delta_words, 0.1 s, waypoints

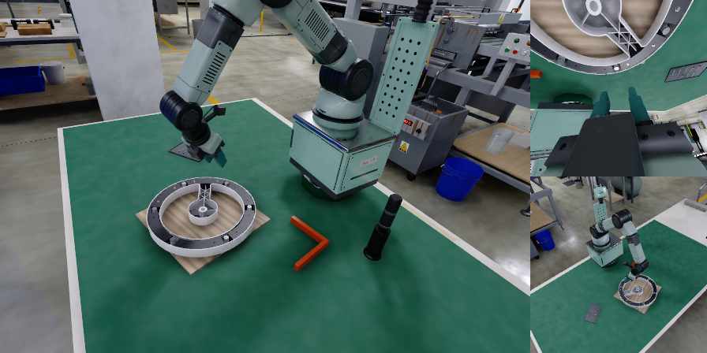R -115 459 712, 25 85 45, -88 0 48, 36. Camera 616, 4 58 81, 100 -6 0

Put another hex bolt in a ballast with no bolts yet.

R left 52 down 22 away 50 tipaway 2 tipright 1 close 3
